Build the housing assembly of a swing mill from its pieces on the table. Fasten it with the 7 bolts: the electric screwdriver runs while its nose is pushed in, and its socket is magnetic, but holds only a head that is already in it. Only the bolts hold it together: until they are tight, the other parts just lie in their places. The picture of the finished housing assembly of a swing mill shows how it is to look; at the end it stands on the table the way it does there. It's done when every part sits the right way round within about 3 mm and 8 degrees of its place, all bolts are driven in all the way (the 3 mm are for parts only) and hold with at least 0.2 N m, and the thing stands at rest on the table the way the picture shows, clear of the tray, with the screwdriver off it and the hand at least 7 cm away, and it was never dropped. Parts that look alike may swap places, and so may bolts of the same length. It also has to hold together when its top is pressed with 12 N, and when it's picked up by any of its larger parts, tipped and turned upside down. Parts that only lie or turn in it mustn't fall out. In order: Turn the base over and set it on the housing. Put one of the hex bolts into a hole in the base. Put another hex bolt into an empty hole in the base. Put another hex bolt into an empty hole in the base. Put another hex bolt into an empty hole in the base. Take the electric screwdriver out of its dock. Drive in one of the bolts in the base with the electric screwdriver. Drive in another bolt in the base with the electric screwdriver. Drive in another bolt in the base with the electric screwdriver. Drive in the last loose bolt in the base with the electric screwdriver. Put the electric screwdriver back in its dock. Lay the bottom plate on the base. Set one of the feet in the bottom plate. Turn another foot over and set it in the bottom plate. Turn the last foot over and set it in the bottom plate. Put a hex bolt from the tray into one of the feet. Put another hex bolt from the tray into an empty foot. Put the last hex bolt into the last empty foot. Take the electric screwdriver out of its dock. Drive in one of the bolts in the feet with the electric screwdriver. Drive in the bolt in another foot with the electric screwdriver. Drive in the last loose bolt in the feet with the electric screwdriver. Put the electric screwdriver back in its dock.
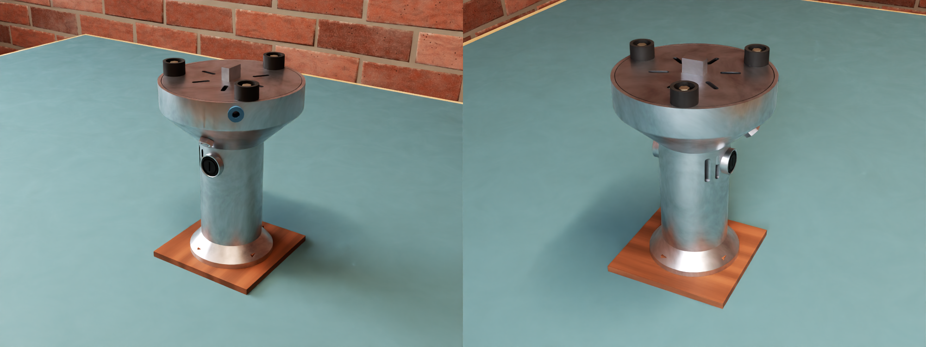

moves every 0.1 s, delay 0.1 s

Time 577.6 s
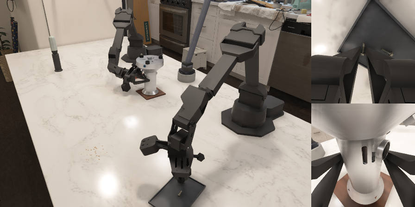C530 R499620524592516464464500407060 L520637380505600503492503400015

hold
hold
L498497500
hold
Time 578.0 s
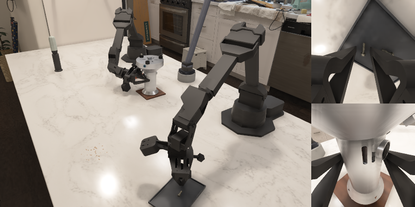C530 R499620524592516464464500407060 L520638380505600502492503400020

L498496500499500500500
L497494499499500498500
L496491497498500494500
L495487496496500485500
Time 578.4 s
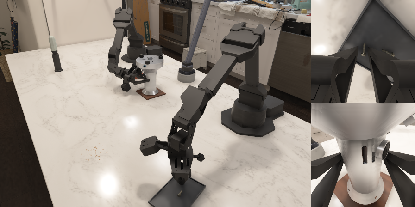C530 R499620524592516464464500407060 L520638380507600503492503400016

L494483496494500476500
L493481498494501469500
L493479499493501465500
L493479500494501464500
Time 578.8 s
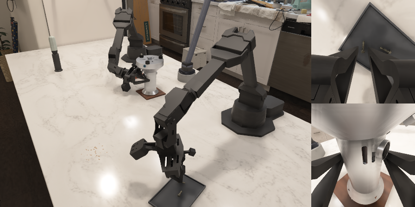C530 R499620524592516464464500407060 L519634379532595499493501400016

L493479500494501466500
L494482500495500473500
L495485501495500482500
L496489500496499490500
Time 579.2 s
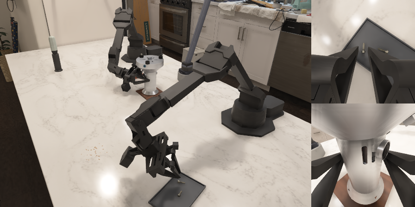C530 R499620524592516464464500407060 L518630379563578494492499400016

hold
L497493499
hold
hold
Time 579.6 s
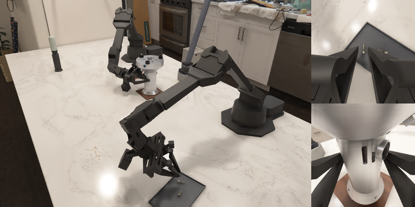C530 R499620524592516464464500407060 L518629380568573493492498400016

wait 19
L498494499
L500494498
L502494497498500502500
L504502496499500501500
L507509496499500500500
L506511496
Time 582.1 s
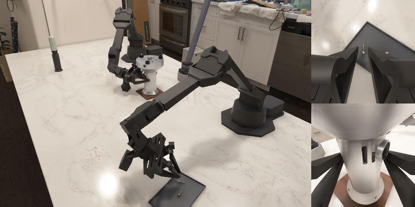C530 R500620524592516464464500407060 L518630379568573493492498400016

L504511497499500500500
L502508497
L501504497
hold
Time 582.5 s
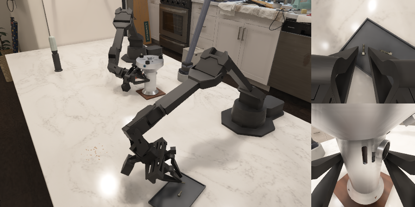C530 R500620524592516464464500407060 L519634379568573493492498400016

L501499498
hold
hold
hold
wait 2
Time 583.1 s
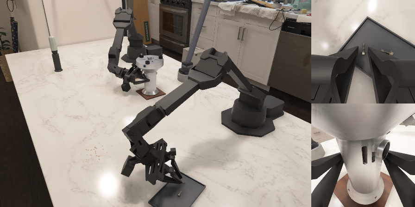C530 R500620524592516464464500407060 L520635379568573493492498400016

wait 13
L499493497499500501500
L497489497498500503500
L497488497
L497487497498500503484
hold
hold
hold
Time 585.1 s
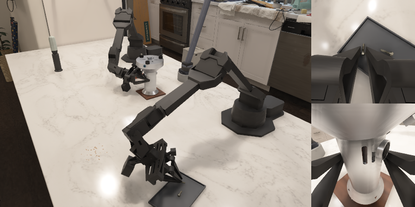C530 R500620524592516464464500407060 L520635379568573493492499400009

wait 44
L497486497
L496480497497500504500
L495472497
L495463501497501505500
L495455506496502506500
L493446517496503510500
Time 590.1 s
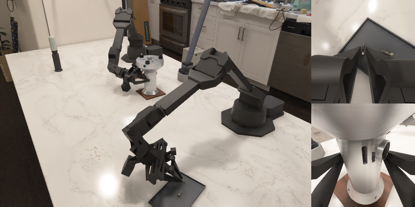C530 R500620524592516464464500407060 L520634379568573494492499400008

L492443530497505512500
L489443543498507516500
L488444552499508519500
L488447558499509521500
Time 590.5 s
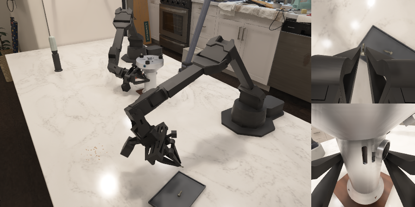C530 R500620524592516464464500407060 L518623386563577491488498401008

L489451561500510522500
L489455563500510523500
L488458565501510524500
L487460567502511524500
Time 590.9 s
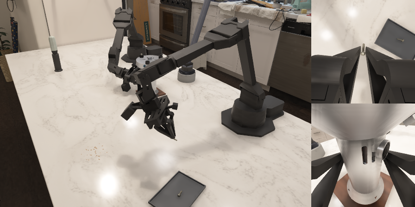C530 R500620524592516464464500407060 L515612404546588487479496402008

L487461568503511524500
L487462568504511524500
L487463568505511524500
L487464568506511524500
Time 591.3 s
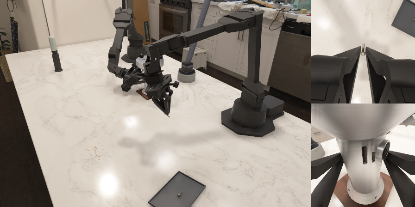C530 R500620524592516464464500407060 L511604425524596487470495405008

L488465569507511524500
L487466569508511524500
L486467570509511523500
L485469571510511522500
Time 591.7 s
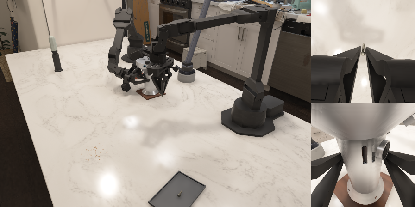C530 R500620524592516464464500407060 L507596448499600494459494409008

L486471573511511521500
L486471575512510520500
L487471575513510518500
L487468575514510517500
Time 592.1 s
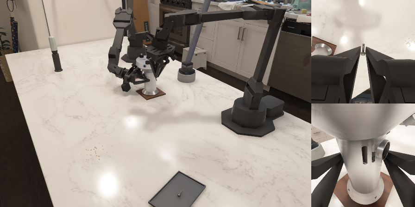C530 R500620524592516464464500407060 L502590470480598507450496413008

L487467575515510517500
L484471575515509514500
L483480574513509510500
L484492566509510506500
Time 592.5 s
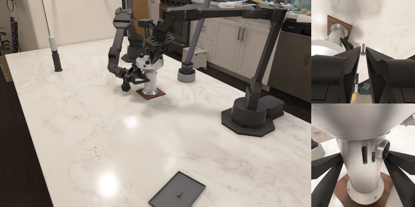C530 R500620524592516464464500407060 L498585489471593521443501418008

L486502556505510502500
L490503540503508501500
L493502526
hold
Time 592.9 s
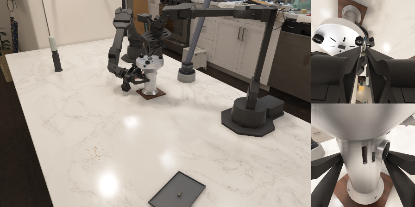C530 R500620524592516464464500407060 L495586507471591530435504424008

L496496508
hold
hold
hold
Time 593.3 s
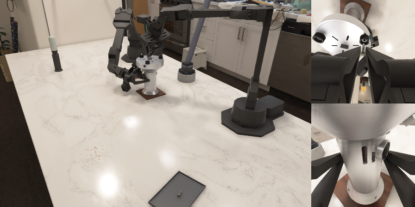C530 R500620524592516464464500407060 L494587510472591531434505425008

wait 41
L498496502501500501500
L498500501
L498504500501499500500
L498507500
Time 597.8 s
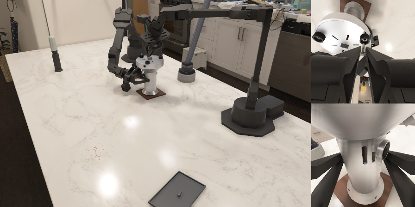C530 R500620524592516464464500407060 L494587510472591531434505425008

L498508500
L498506500
L498504500
L499503500
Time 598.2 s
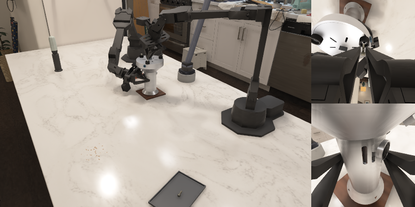C530 R500620524592516464464500407060 L494590510472591531434506425008

L499502500
L499501500
L499501500501499500500
L499501501
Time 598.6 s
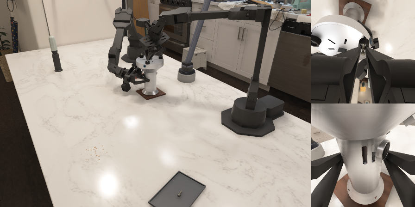C530 R500620524592516464464500407060 L493591510472591531434506425008

hold
L498499501
hold
L498499500500500501500
L497498500
L497496499
hold
L498496499
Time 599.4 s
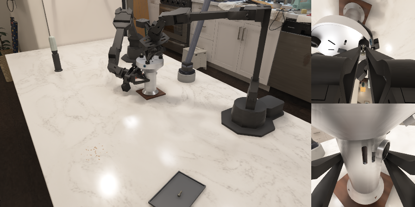C530 R500620524592516464464500407060 L493591510472591531434506425008

L499496500
L499496501501500500500
L499497502
L499498502
L499499502
L498499502501499501500
hold
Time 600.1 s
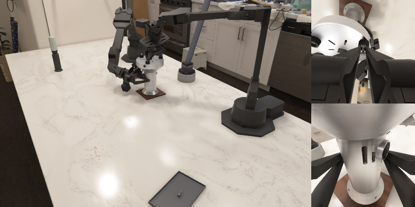C530 R500620524592516464464500407060 L494591510472591532435506425008

hold
L500499503
L501499503501500500500
hold
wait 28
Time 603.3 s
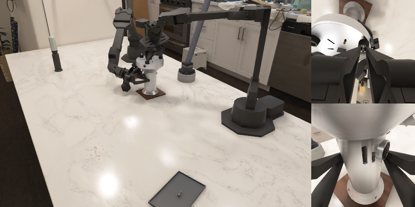C530 R500620524592516464464500407060 L493591510472590532435507424008

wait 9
L501499502501501500521
L500496502501500501500
L499491501501500502500
L499490500
L500492500500500503500
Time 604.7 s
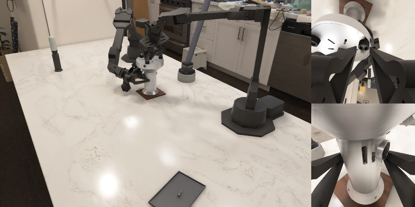C530 R500620524592516464464500407060 L493591511472590532435507424029

L500495500499500504500
L499497501498500505500
L500498502498500505500
L500497502
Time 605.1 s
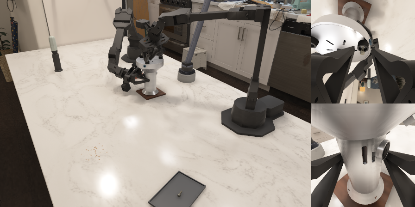C530 R500620524592516464464500407060 L493592510471591531435505424029

L500496501499500504500
hold
hold
hold
